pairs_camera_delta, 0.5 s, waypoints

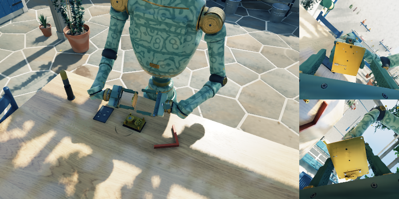R -81 5 1095, 97 20 -14, 23 -95 22, 73. L -40 8 1064, -97 -19 14, 22 -95 22, 100. Base. Camera 983, 3 -69 -72

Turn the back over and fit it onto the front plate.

R: position x=-10 y=+15 z=+28 rotation rx=-0.3 ry=-18.7 rz=+16.3 grip=-10 | L: position x=+45 y=+45 z=+9 rotation rx=-15.6 ry=+11.7 rz=-1.1 grip=+5 | base forward=+0 left=+0 turn_left=+0.0
